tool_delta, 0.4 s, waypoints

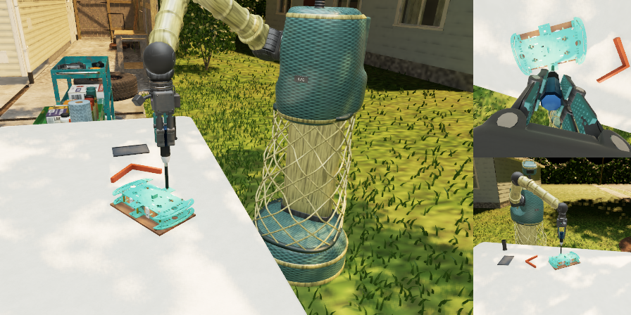R -203 377 997, 1 100 0, -36 0 93, 26. Base. Camera 599, 1 40 92, 100 -3 0

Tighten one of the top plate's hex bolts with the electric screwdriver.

R492500490500500500474 B500500500
